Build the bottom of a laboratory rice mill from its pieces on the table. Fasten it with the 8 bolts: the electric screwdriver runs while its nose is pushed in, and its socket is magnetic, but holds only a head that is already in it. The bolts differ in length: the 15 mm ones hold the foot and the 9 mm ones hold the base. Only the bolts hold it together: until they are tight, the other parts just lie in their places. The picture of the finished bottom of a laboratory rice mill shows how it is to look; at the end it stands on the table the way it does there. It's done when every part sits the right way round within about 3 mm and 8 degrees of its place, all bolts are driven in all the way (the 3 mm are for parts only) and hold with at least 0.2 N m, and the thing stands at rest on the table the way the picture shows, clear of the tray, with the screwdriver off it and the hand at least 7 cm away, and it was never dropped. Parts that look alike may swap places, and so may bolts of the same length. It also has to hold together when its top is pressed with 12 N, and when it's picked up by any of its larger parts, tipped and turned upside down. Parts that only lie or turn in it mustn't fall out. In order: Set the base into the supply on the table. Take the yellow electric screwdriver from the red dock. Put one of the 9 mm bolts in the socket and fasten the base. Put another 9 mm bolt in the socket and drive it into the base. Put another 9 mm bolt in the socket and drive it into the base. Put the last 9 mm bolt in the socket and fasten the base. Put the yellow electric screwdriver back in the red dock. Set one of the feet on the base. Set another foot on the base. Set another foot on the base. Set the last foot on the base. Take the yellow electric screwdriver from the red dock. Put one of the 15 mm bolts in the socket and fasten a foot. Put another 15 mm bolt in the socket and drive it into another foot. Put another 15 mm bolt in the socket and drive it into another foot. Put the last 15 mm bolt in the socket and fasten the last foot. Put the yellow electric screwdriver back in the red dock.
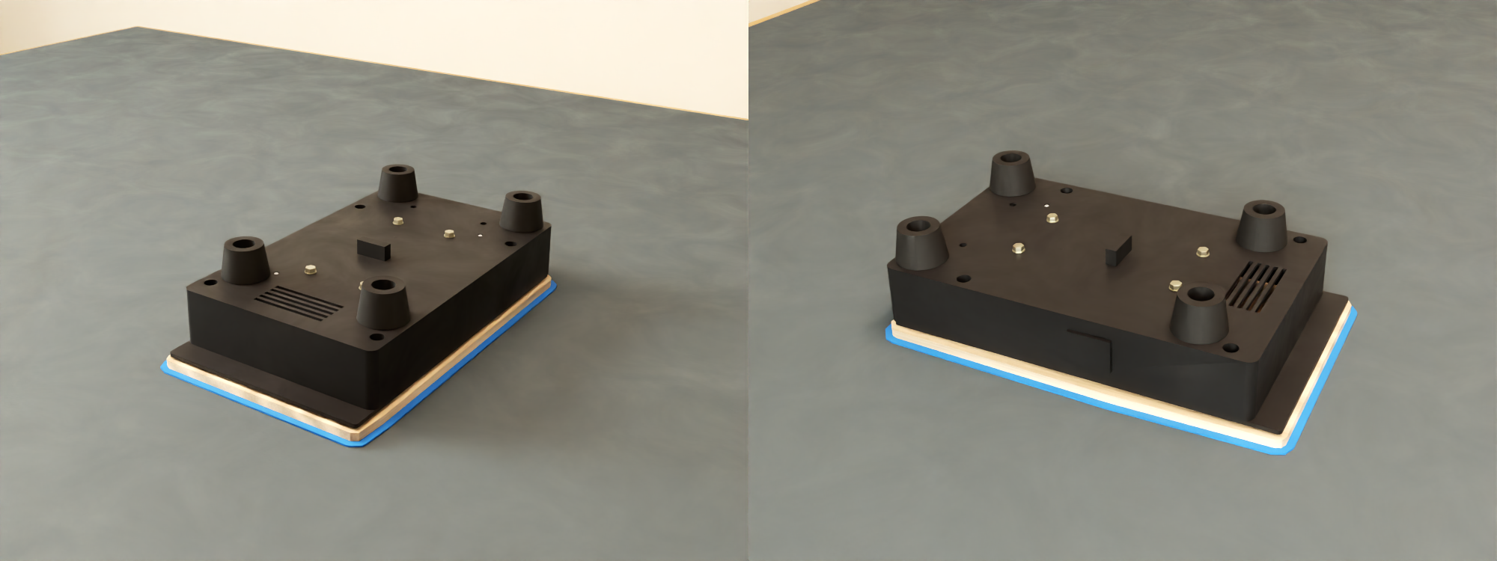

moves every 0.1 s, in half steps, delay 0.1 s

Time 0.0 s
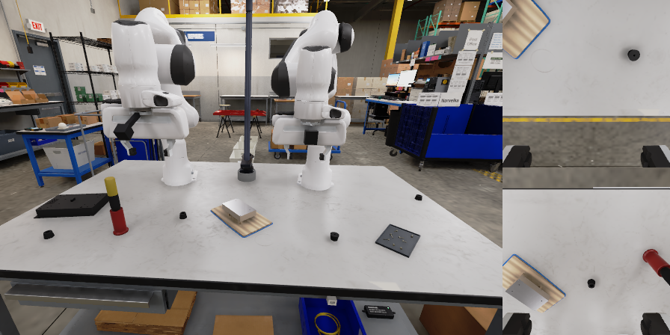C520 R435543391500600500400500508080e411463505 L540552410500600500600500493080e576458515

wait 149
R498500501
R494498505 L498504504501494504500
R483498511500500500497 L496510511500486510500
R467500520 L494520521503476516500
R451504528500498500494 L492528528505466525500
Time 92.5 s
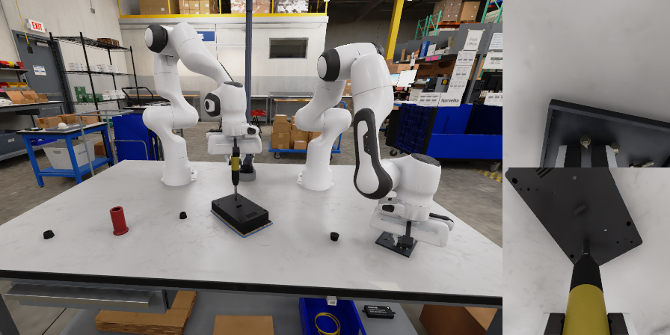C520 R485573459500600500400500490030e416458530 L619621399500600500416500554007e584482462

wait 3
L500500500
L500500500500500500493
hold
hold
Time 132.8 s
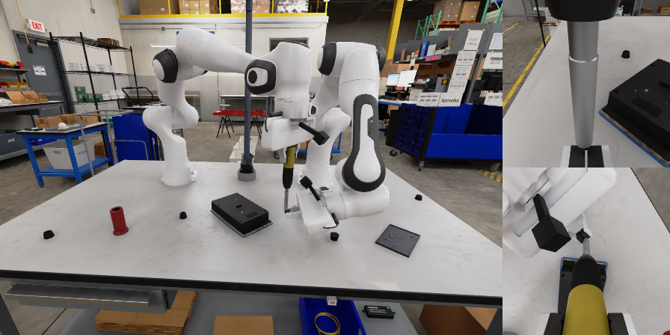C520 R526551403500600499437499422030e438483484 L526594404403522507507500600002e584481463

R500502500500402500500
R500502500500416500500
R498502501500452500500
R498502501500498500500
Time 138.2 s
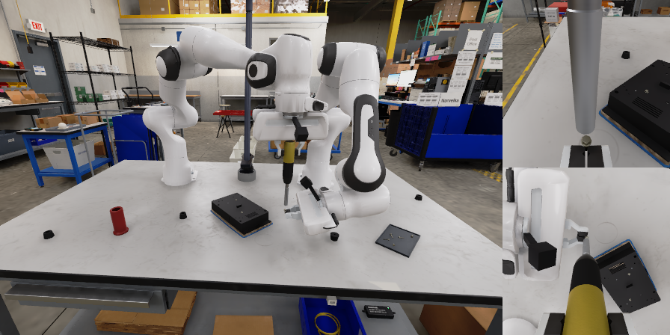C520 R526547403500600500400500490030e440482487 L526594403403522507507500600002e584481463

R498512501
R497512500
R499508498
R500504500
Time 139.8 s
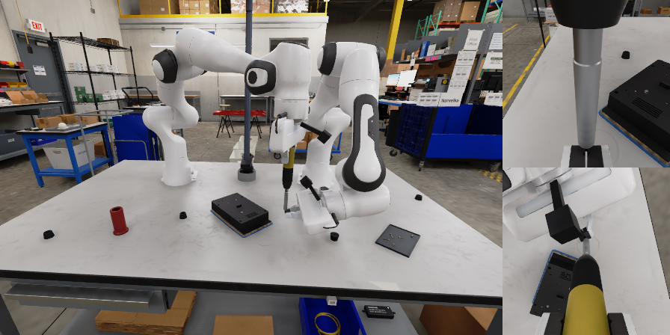C520 R526551404500600499461499408030e437483484 L526594404403522507507500600001e584481463

R501500502502436499500
hold
R501500502502530499500
R500500500502572499500
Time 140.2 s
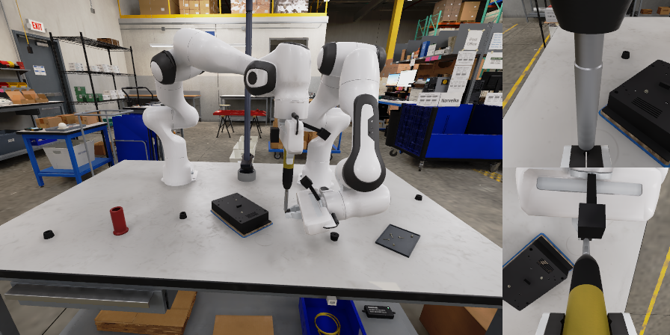C520 R526551404500600499496499400030e436483483 L526594404403522507507500600001e584481463

R500500500502594499500
R500498500502598499500e505500503
R500498500502598499500
R500500500502596499500
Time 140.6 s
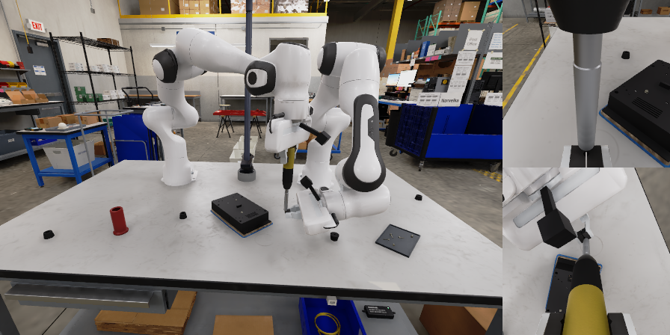C520 R526551403500600499433500425030e437483484 L526594403403522507507500600001e584481463

R500500500500594500500
R502500499501594502500
R502500499500564500500
R500500500500526500500
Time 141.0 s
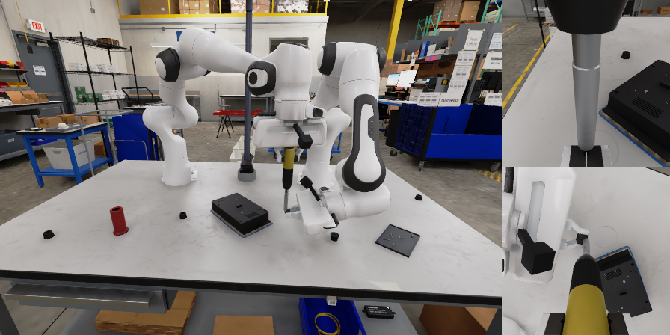C520 R526552403500600500401500485030e439483486 L526594403403522507507500600001e584481463

hold
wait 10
L500500500500500500514
L500500500500500500507
hold
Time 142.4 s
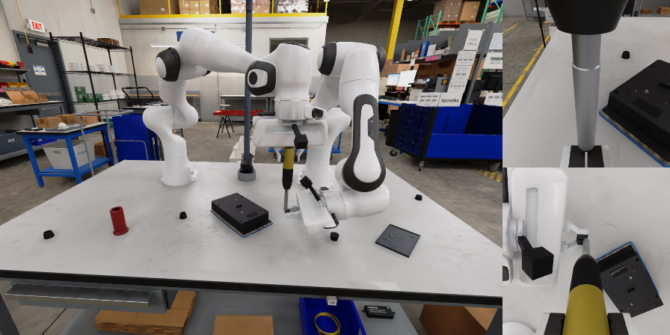C520 R526552404500600499401500490030e440483486 L526594404403522507507500600002e584481463

hold
hold
R500496500
R500492500
R498486501
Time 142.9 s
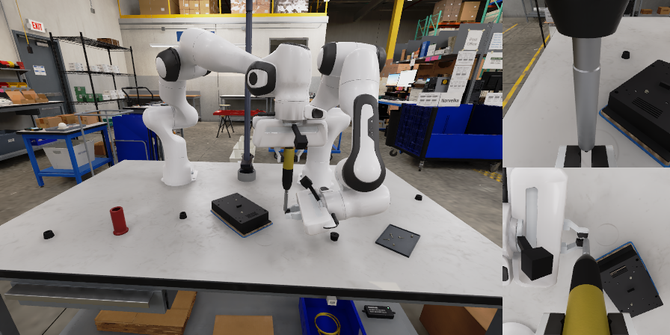C520 R526552404500600500401500490030e440483486 L526594403403522507507500600007e584481463

R494480505
R483476514
R472474526 L502498499
R459476544 L506498498
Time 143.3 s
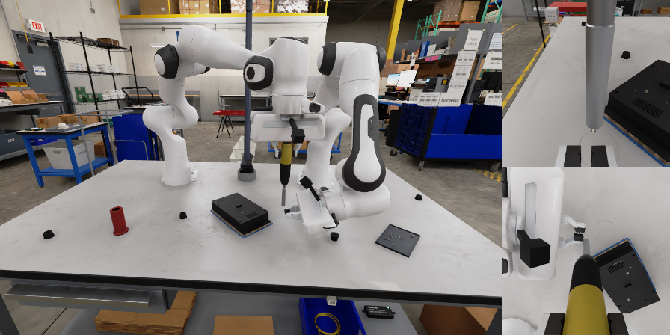C520 R523548406500600499401500490030e438480488 L526594404403522507507500600007e584481463

R449482561 L510496500
R445494572 L516494500
R444508573 L522490498
R449522576 L529486497
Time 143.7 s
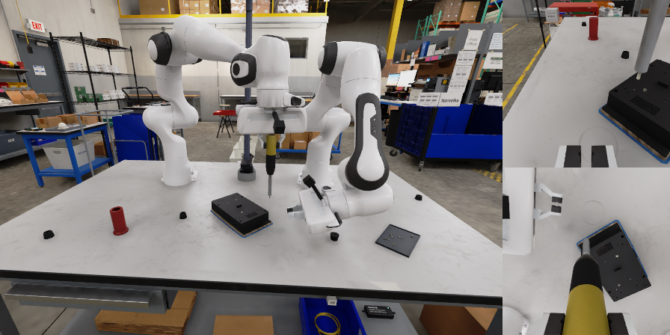C520 R513546419501600499401501490030e430469499 L528593403403522507507500600007e585480464

R453532578 L530484496
R456546573 L530486496
R459558560 L529488497
R467562545 L523492499
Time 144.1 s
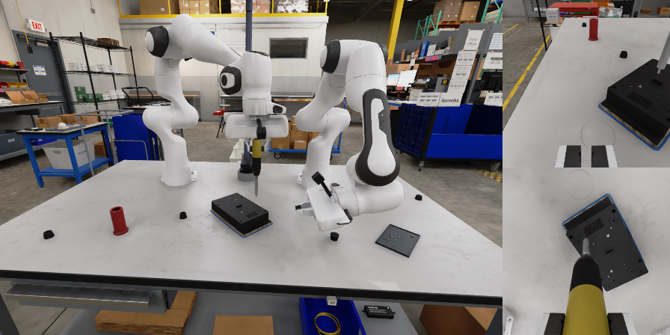C520 R503554434501600499401501490030e423462512 L535590402403522507507500600007e587479465

R477558532 L513494500
R487546519 L506498501
R495534509
R498518504
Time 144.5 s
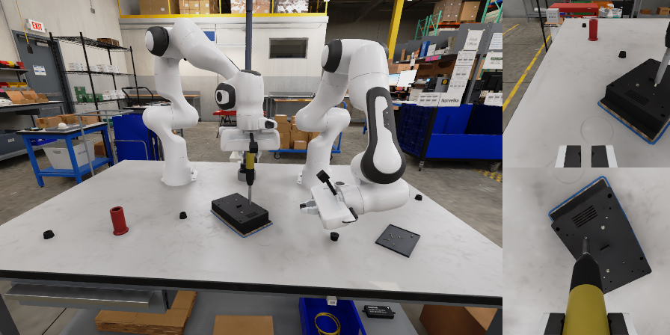C520 R499566440500600499401500490030e422461515 L537589402403522507507500600007e588478466

hold
hold
hold
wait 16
R501504502
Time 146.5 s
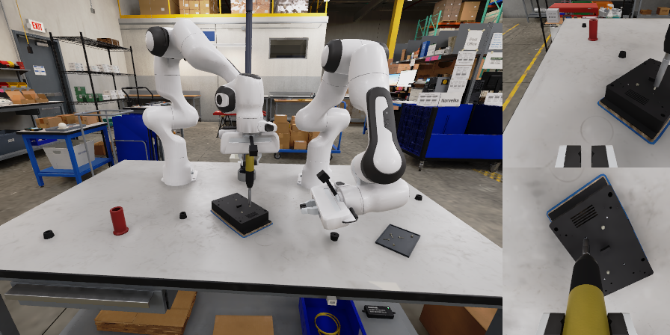C520 R499567440500600500401500490030e422461514 L537589402403522507507500600007e588478466

R501508502
R501510502
R502506499
R500508500
